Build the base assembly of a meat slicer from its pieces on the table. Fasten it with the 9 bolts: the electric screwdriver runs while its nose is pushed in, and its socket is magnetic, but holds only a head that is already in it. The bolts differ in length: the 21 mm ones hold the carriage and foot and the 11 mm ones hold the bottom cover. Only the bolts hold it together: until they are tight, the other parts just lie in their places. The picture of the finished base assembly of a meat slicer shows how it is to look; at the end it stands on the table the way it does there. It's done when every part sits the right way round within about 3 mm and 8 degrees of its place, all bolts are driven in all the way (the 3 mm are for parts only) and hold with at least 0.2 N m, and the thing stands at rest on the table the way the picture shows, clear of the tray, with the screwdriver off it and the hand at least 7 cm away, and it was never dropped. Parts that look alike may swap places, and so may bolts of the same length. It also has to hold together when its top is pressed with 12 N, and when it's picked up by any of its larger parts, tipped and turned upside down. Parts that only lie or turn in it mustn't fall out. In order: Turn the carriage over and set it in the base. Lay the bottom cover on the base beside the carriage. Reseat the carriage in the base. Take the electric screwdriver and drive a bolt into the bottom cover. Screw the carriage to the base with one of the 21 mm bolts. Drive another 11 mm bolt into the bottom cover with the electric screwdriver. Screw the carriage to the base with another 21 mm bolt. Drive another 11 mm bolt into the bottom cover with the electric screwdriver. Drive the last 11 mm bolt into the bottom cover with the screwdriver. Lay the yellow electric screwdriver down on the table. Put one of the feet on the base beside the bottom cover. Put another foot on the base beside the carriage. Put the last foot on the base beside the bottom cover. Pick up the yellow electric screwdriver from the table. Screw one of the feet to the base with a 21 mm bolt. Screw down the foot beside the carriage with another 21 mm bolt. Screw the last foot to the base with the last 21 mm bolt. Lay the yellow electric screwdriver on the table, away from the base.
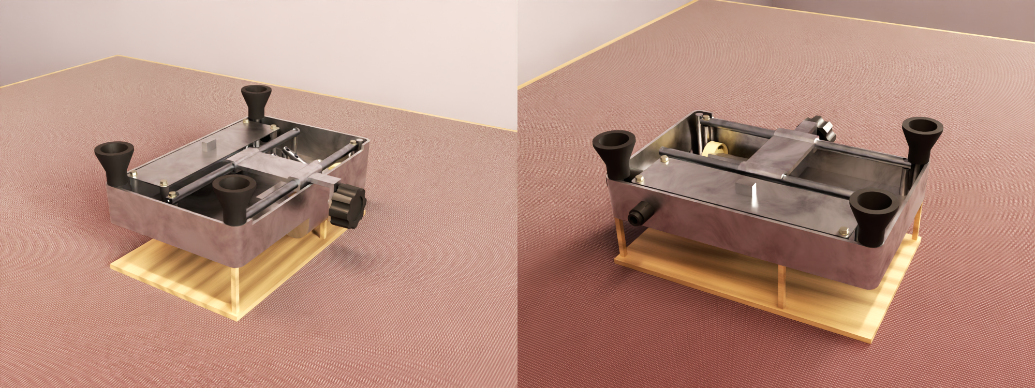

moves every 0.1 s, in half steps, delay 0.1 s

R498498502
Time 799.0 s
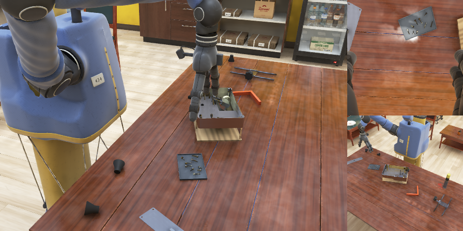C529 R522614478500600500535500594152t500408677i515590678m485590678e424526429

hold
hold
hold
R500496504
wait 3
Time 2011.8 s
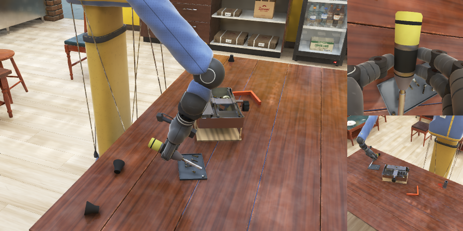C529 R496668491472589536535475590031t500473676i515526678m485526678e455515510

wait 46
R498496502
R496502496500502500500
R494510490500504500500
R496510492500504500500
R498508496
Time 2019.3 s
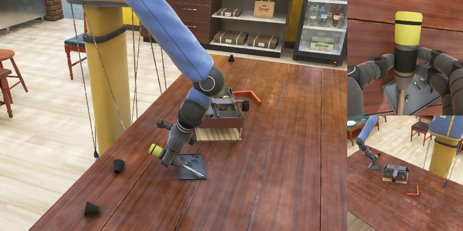C529 R496673488473589536538475589031t500473676i515526678m485526678e458519512

R506494510500508500500
R506492516500514498500
R506492520500516498500
R504494516500514500500
R502496512500508500500
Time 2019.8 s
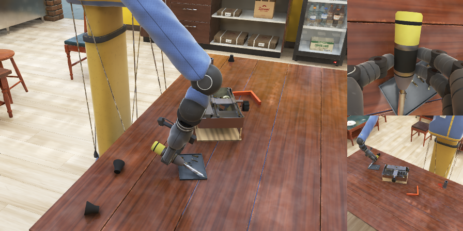C529 R498673491477589539546475585031t500473677i515526678m485526678e455519511

R502496506
hold
hold
hold
hold
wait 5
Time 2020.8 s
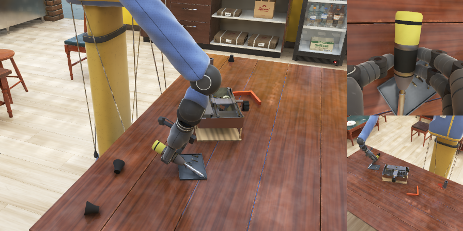C529 R498673492478589539548475584031t500473677i515526678m485526678e454519511

hold
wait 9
R500496502498500500500
R498498504490496502500
R498498508482492502500
R498498510478492502500
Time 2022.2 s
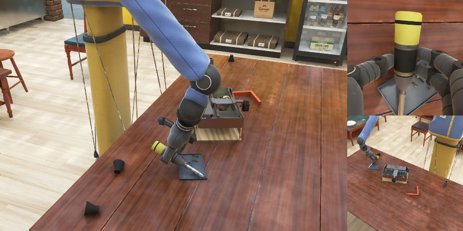C529 R498674492477590536548478585031t500473677i515526678m485526678e453519511

R496498508476492502500
R498496508478492506500
R500494508480492508500
R502494506480492508500
R500496506480492510500
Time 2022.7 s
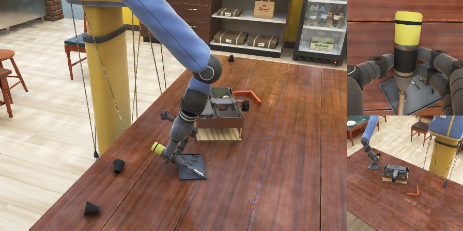C529 R498674493471594516542497591031t500473677i515526678m485526678e450516510

R502496508480492510500
R502494508478492510500
R500494506478492510500
R502494506480492508500e526520506
R500494506480492510500
